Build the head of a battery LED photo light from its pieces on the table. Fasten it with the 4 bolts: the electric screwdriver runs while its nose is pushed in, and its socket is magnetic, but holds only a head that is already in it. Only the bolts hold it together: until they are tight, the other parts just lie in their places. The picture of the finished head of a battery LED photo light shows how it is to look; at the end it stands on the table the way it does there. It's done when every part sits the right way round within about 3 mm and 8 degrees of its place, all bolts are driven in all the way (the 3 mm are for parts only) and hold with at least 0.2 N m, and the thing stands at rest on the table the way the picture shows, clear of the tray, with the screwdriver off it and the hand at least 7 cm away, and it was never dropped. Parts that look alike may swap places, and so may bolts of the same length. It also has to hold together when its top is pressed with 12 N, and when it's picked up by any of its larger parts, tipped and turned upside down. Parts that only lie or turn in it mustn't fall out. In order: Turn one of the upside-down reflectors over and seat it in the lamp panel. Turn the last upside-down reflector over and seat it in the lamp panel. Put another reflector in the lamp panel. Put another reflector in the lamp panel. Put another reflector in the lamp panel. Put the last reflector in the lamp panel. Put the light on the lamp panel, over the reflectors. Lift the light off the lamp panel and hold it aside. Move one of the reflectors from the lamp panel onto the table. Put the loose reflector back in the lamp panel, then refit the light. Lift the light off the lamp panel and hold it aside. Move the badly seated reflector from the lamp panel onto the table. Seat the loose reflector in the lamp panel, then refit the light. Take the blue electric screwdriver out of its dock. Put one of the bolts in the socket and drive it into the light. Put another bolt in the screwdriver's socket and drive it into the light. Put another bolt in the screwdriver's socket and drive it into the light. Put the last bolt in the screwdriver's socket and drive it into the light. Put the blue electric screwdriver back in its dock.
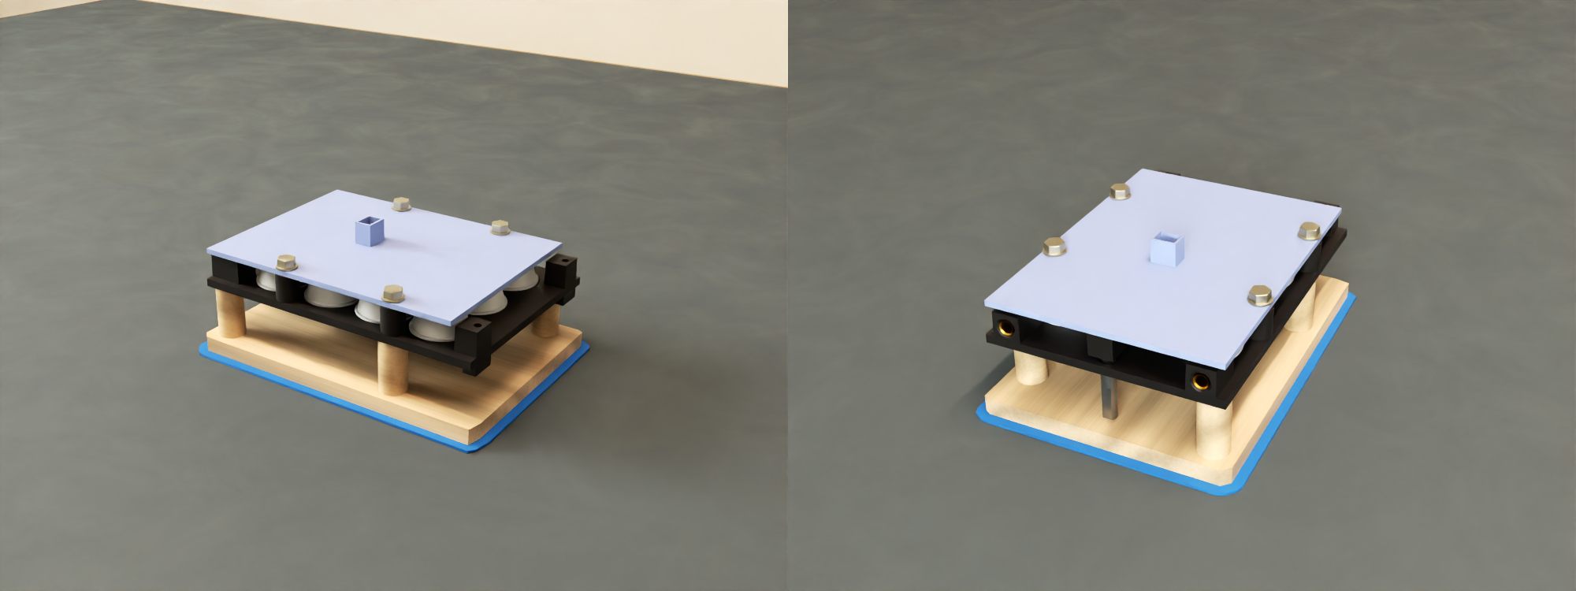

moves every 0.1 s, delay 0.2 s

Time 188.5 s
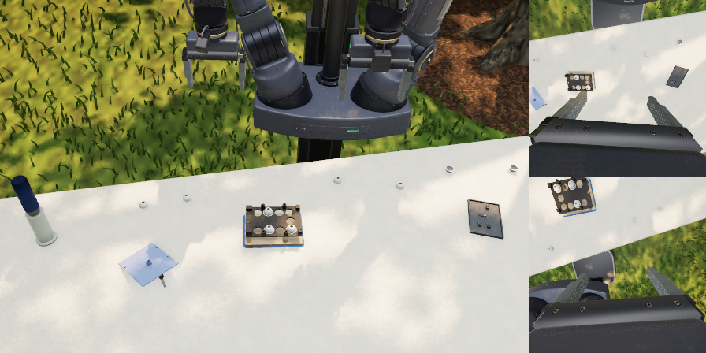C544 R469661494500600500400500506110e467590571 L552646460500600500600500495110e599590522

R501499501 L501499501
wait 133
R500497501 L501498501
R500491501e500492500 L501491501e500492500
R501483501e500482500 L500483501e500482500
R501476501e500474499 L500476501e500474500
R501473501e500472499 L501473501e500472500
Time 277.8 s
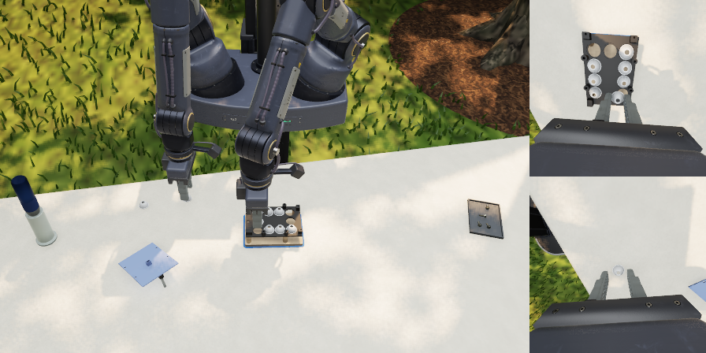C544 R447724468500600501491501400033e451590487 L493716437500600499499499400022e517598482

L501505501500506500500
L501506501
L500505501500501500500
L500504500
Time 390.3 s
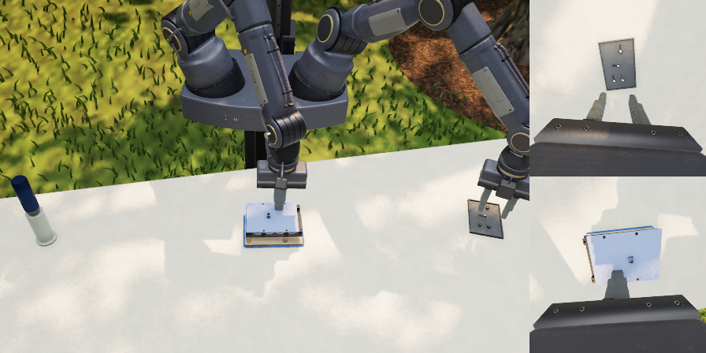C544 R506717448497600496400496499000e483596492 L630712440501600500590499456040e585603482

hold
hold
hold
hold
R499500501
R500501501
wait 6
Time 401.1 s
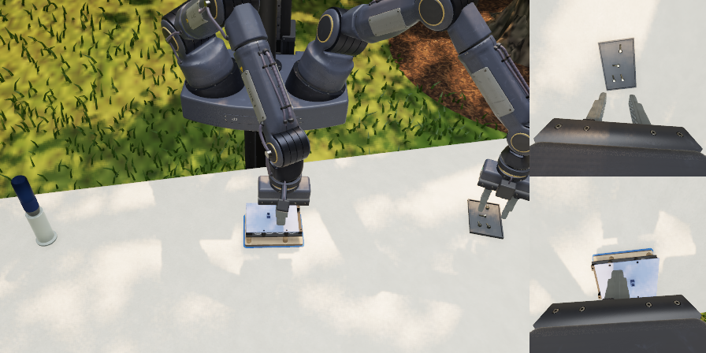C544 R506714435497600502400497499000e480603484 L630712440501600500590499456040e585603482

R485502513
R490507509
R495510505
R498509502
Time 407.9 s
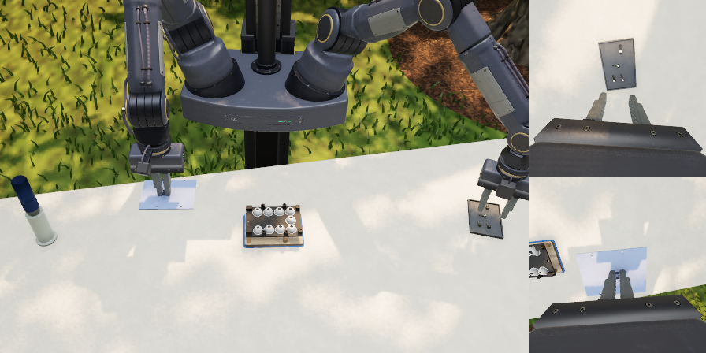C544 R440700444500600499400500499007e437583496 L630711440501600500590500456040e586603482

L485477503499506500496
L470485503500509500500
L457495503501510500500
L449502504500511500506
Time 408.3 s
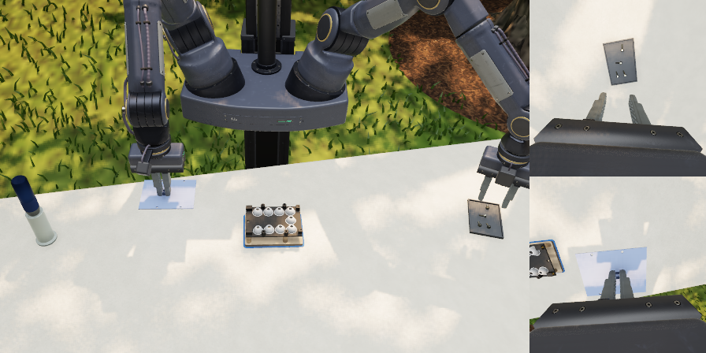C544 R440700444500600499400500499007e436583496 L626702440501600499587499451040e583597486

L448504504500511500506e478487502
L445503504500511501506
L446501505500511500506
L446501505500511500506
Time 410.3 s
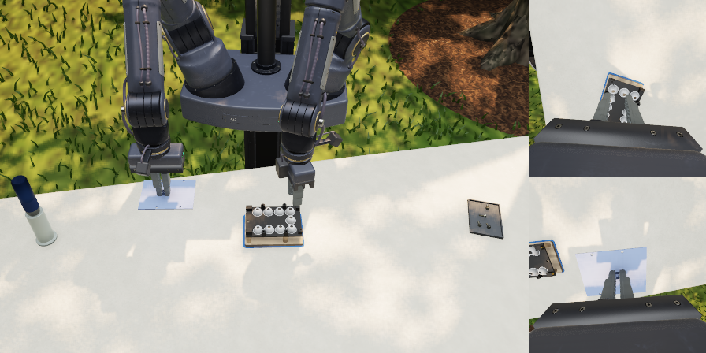C544 R440700444500600499400500499007e436583496 L512707447500600499523499403026e531585490

L464513502500510500500
L479518501500507501500
L491519502500505501500
L499513502
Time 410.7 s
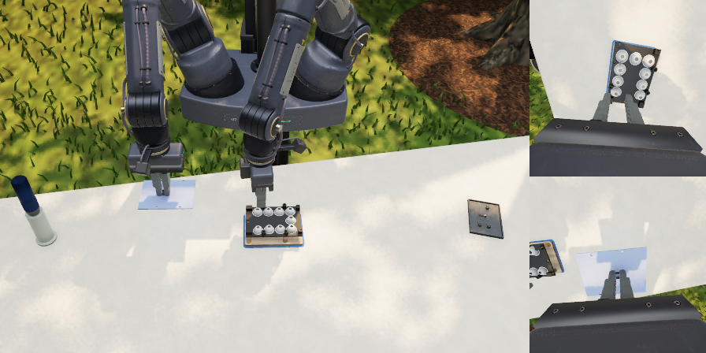C544 R439700444500600499400500499007e436583496 L493711447500600500508500400026e519589489

L500505501
hold
hold
hold
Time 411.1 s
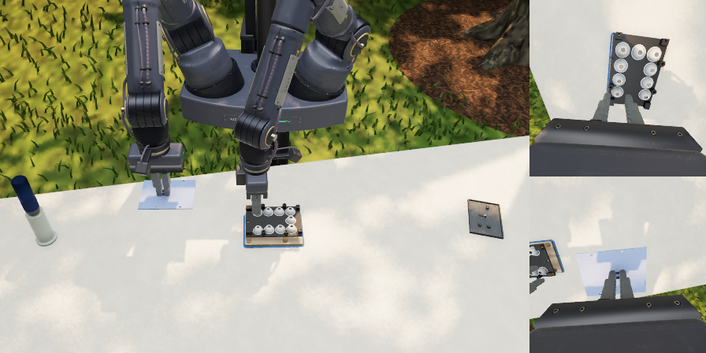C544 R439700444500600499400500499007e436583496 L492716448500600500505500400026e517593486

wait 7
L501501501
L501504501
L501505502
L501504501
L501503501
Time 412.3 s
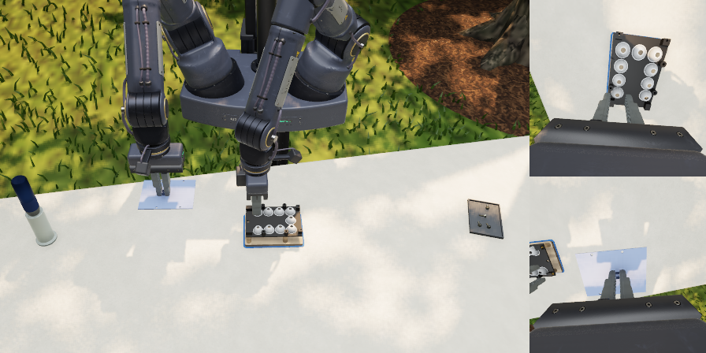C544 R439700444500600499400500499007e436583496 L492717448499600500505500400026e517594486

L501503501
L501503501
L501503501
L501503501
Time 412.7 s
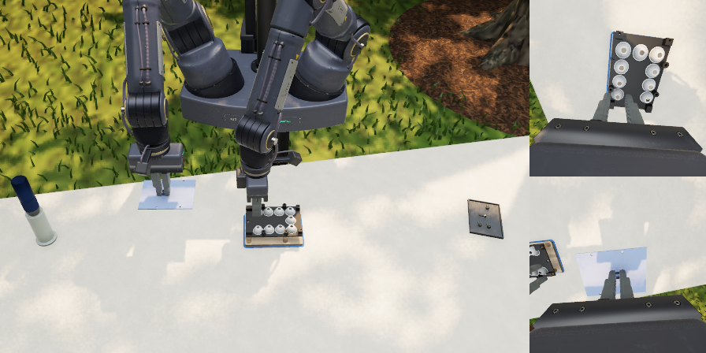C544 R439700444500600499400500499007e436583496 L492719448499600500505500400026e516595485

L501503501
L501503501
hold
hold
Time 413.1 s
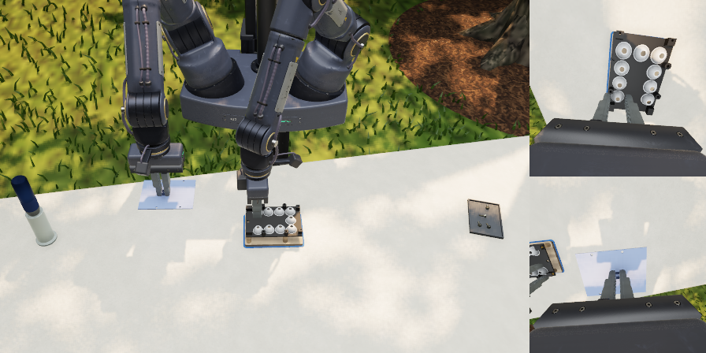C544 R439700444500600499400500499007e436583496 L492720448499600500505500400026e516596484

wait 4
L500500501500500500496
hold
hold
L501499500
L501499500500500500496
hold
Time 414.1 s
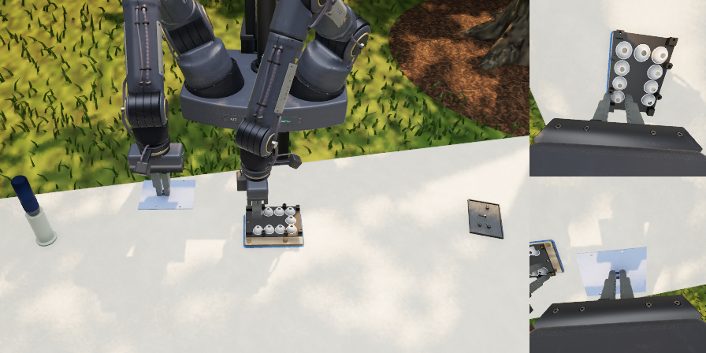C544 R439700444500600499400500499007e436583496 L492721448500600500505500400022e516596484

L500499501500500500496
hold
hold
L501500501
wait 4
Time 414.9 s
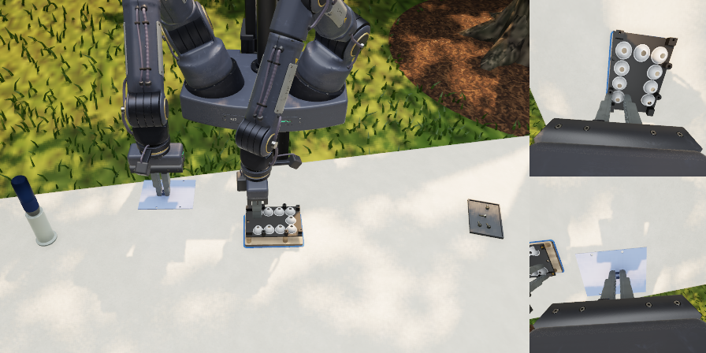C544 R439700444500600499400500499007e436583496 L492721448500600500505500400021e516596484

hold
L501498501
hold
L500498500
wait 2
L501499501
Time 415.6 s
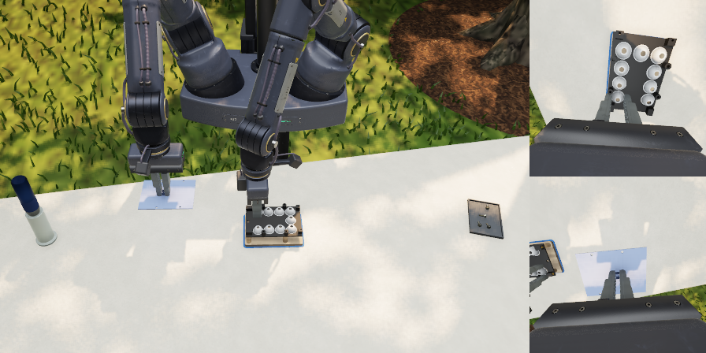C544 R439700444500600499400500499007e436583496 L492720448500600500505500400021e516596484

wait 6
L501499499e497500501
L502498498
L502498497
L502498497
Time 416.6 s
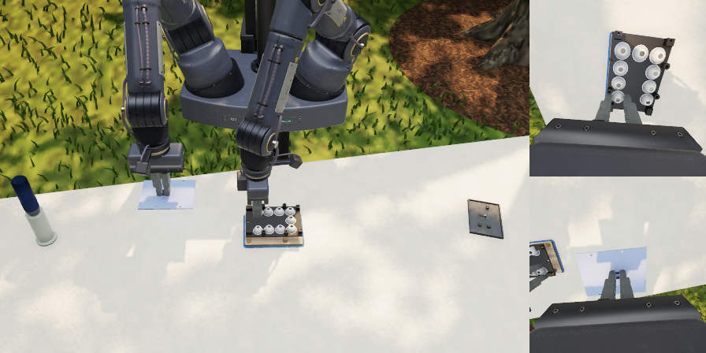C544 R439700444500600499400500499007e436583496 L492720447500600500505500400021e516596484

L501498497
L501497498
L501495499
L501493499
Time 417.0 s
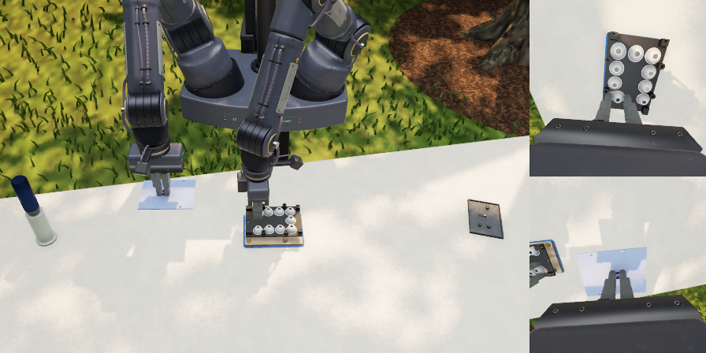C544 R439700444500600499400500499007e436583496 L493719446500600500505500400021e516596484

L501488499
L502484496
L504486484499495500500
L506492471500490500500
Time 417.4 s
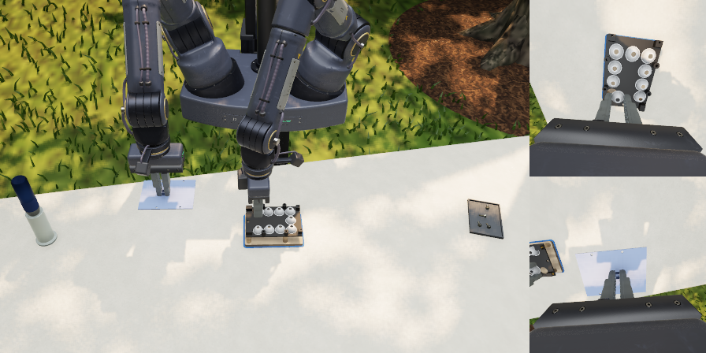C544 R439700444500600499400500499007e436583496 L493716445500600500505500400021e517594485

L509498461500487500500
L511499453500485500500
L512499451500484500500
L512500451499484500500
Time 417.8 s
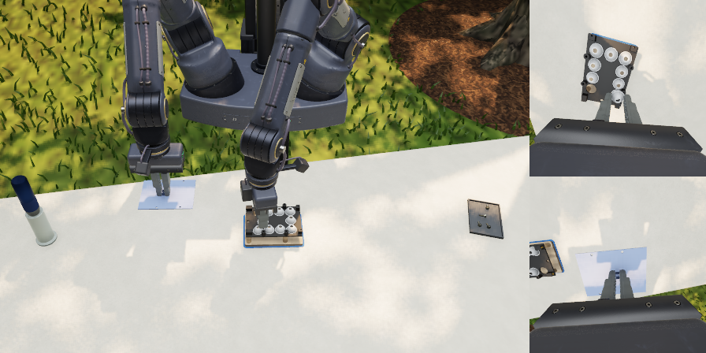C544 R439700444500600499400500499007e436583496 L496713431500600500520500402021e519596482

L509508462499486500500
L505517477499487500500
L502527489499488500500
L500533496499489501500
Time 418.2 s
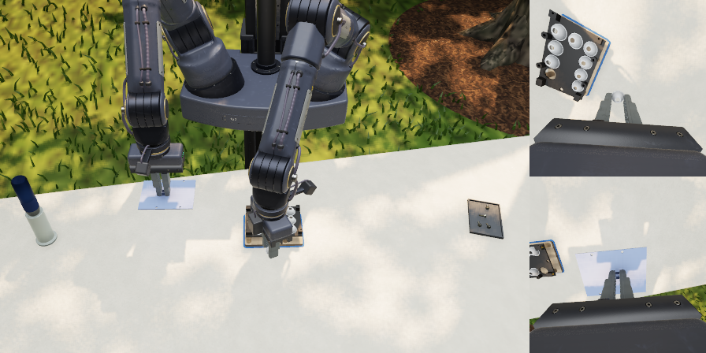C544 R439700444500600499400500499007e436582496 L500715413500600500542500409021e520607473

L500529500500492501500
L501518502500496500500
L501508502
hold
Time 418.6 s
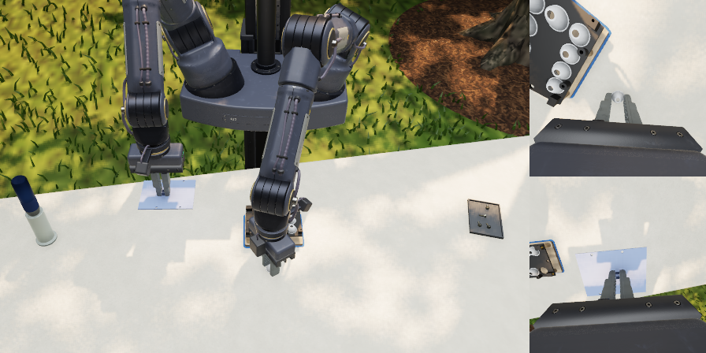C544 R439700444500600499400500499007e436582496 L500727411500600500554500416021e518617469

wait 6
L500500501e496503501
L500501501
L500502501
L501502501
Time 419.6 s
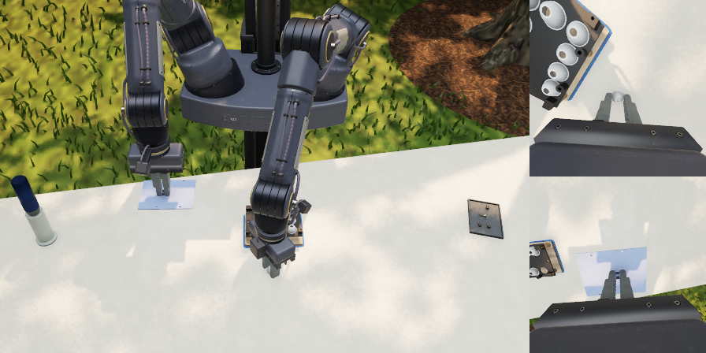C544 R439700444500600499400500499007e436583496 L500729411500600500554500416021e517619468

L501499501
hold
hold
hold
hold
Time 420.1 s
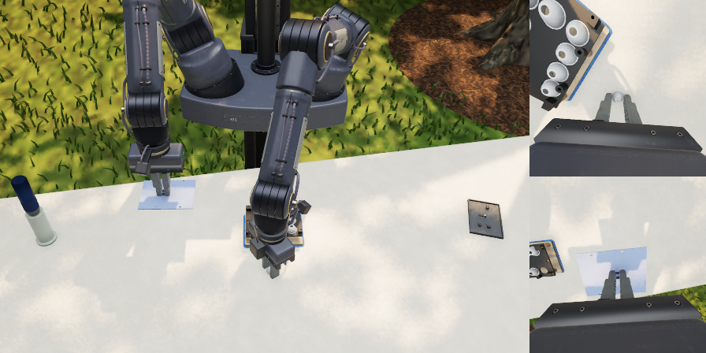C544 R439700444500600499400500499007e436583497 L500729411500600500554500416021e517619469

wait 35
L501499501500500500514
L501499501500500500512
hold
hold
L500498501
L501490500
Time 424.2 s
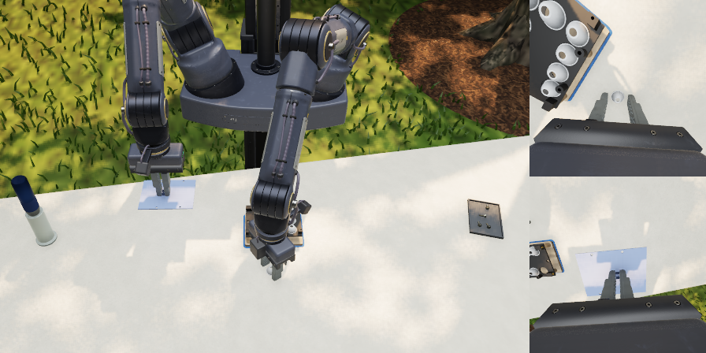C544 R439700444500600499400500499007e436583497 L500729411500600500554500416034e517619469

L501481500500501500500
L500473500499508500500
L500475502500514500500
L500489501500516500500
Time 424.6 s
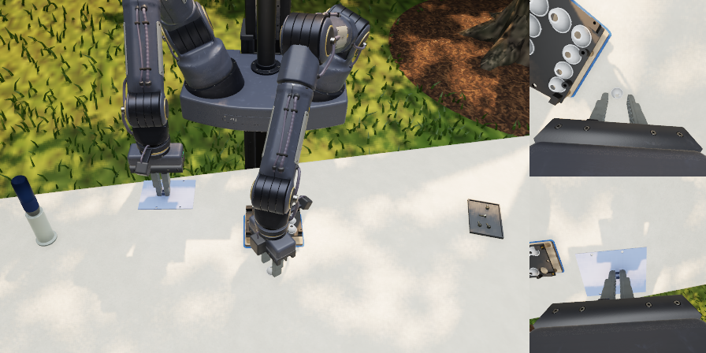C544 R439700444500600499400500499007e436583497 L501724411500600499553500415033e518617469

L501506501500514500500
L501512501500509500500
L501511501500505500500
hold
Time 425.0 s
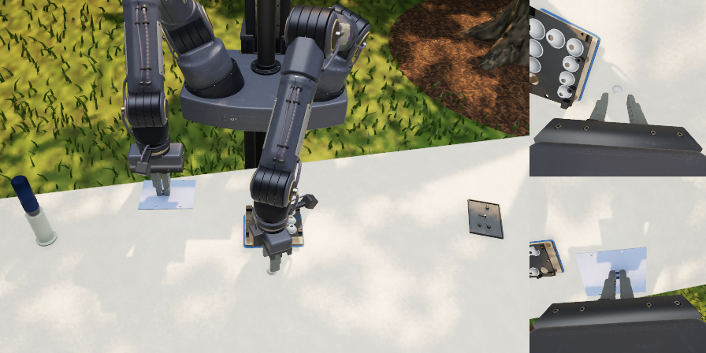C544 R439700444500600499400500499007e436583497 L501721411500600499533499406033e520613470

L500502501
hold
hold
hold
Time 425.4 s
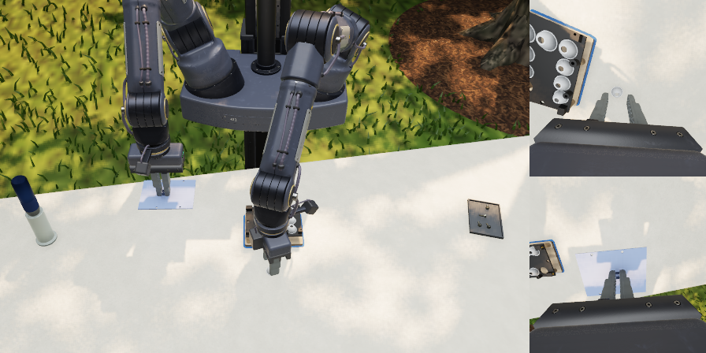C544 R439700444500600499400500499007e436583497 L500724411500600499531499405033e520615469

L501499501
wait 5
L500503501
L500509501
L500512502
L501511502
L501507501
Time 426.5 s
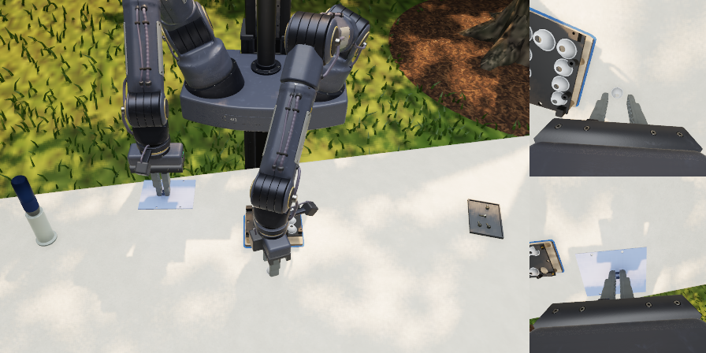C544 R439700444500600499400500499007e436583497 L500726411500600499531499405033e520617469

L501503501
L500500501
L500499501500500500496
hold
